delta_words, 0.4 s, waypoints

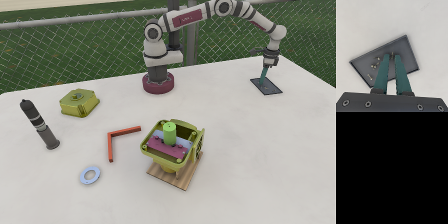R 470 541 855, 0 100 1, 36 -1 93, 12. Camera 561, -2 65 76, 100 4 0

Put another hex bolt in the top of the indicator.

R right 1 down 5 tipaway 0
